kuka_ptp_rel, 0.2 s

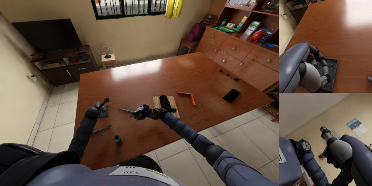R joints 28 19 -60 83 -18 81 140, 295 42 286, -90 34 27, 43 66 62, 0, tips 65 96 78, 22 42 85, 5 39 79, -11 37 75, -29 43 74. L joints -14 16 4 117 -6 -68 65, 451 343 56, 28 -20 -94, -61 -80 -2, 0, tips 18 -41 105, 19 -54 107, 7 -45 63, -10 -43 56, -22 -42 51. Torso joints 750. Base. Head 9 50. Camera 126 13 697, 63 10 -77, 16 -99 0

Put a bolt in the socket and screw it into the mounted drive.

R: PTP_REL {A1 0.15, A2 -1.05, A3 -0.39, A4 -1.03, A5 -0.29, A6 -0.09, A7 -0.38}
L: PTP_REL {A1 -2.27, A2 1.84, A3 0.77, A4 1.81, A5 5.25, A6 2.86, A7 -1.82}
L: GRIP(0.5)
